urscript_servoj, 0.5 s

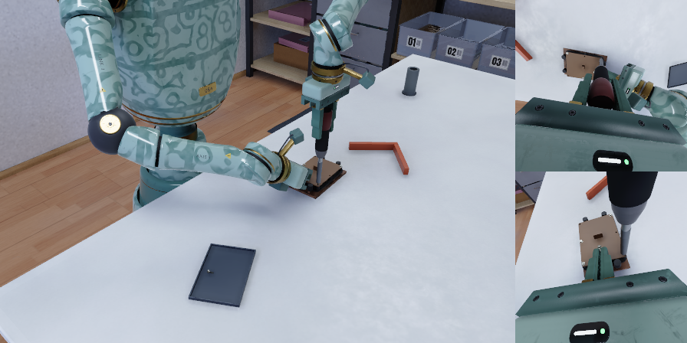R joints 46 25 -64 77 -94 54 -87, 469 9 801, 0 84 -54, 100 1 0, 2. L joints 96 10 -101 79 -117 94 41, 506 12 935, 0 0 -100, 0 -100 0, 34. Torso joints 331. Base. Camera 1022 -780 1446, -55 62 -55, 75 67 0
servoj([0.8017, 0.4361, -1.1257, 1.3390, -1.6319, 0.9480, -1.5206]) # right
rq_move(251) # right
servoj([1.6830, 0.1685, -1.7684, 1.3735, -2.0348, 1.6371, 0.7169]) # left
rq_move(176) # left
set_torso([0.331])
set_base([0.000, 0.000, 0.0000])

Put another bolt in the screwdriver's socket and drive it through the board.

servoj([0.8018, 0.4356, -1.1276, 1.3364, -1.6344, 0.9477, -1.5186]) # right
rq_move(255) # right
servoj([1.6779, 0.1591, -1.7691, 1.3545, -2.0304, 1.6362, 0.7078]) # left
rq_move(198) # left
set_base([0.000, 0.000, -0.0001])
